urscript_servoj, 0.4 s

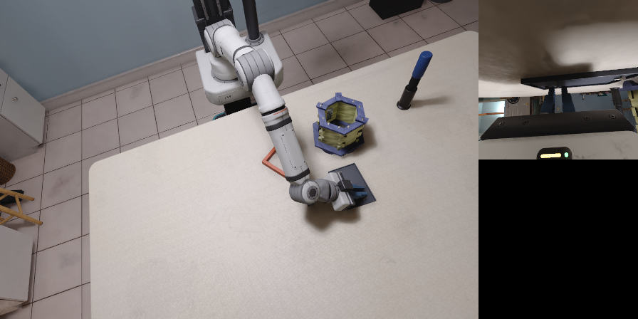R joints -8 65 68 71 62 55, 735 282 20, 3 85 -53, -100 3 0, 12. Torso joints 419. Base. Camera 1062 -42 937, -53 -2 -85, 23 96 -17
servoj([-0.1377, 1.1360, 1.1860, 1.2349, 1.0855, 0.9540])
rq_move(227)
set_torso([0.419])
set_base([0.000, 0.000, 0.0000])

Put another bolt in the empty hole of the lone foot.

servoj([-0.1381, 1.1411, 1.1819, 1.2362, 1.0847, 0.9532])
rq_move(255)
set_base([0.000, 0.000, 0.0003])
